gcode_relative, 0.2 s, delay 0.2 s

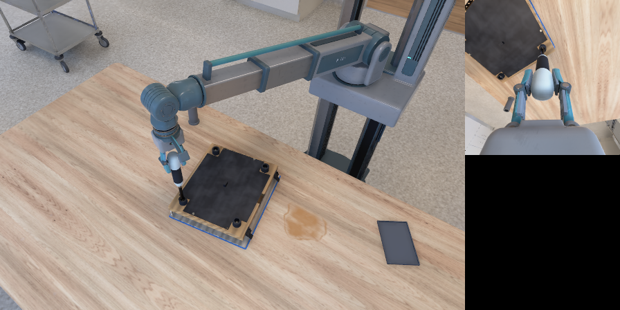R 811 -220 261, -1 1 -100, 94 -33 -1, 36. Base. Camera 1216 299 1032, -52 -40 -76, -59 80 -2

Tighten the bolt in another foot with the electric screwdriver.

G91 G1 X0.0 Y0.4 Z-2.0 A0.0 B0.0 C0.0 S0.0
